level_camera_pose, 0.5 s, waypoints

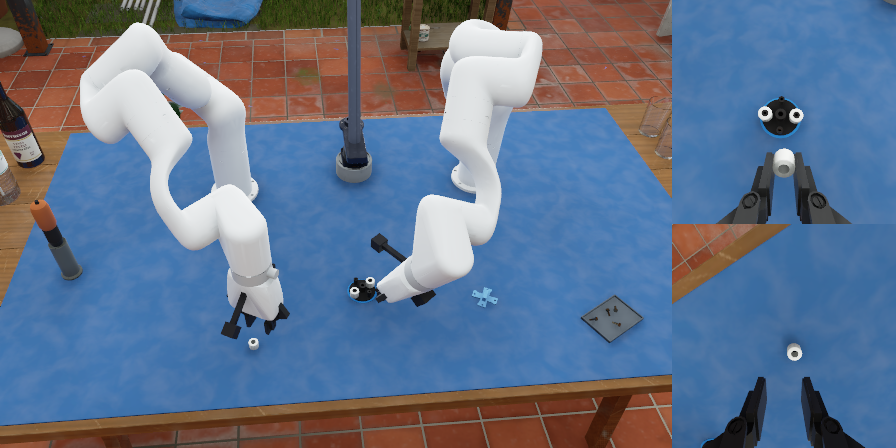R -153 959 682, 1 100 0, -92 0 40, 36. L 114 967 766, -34 85 41, 74 -3 67, 20. Camera 1045, 0 71 70, 100 0 0
R462740421501600500408500540036 L529742441466585541574497567020

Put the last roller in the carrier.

R456748417500600500406500535036 L523750445463582544577500564000
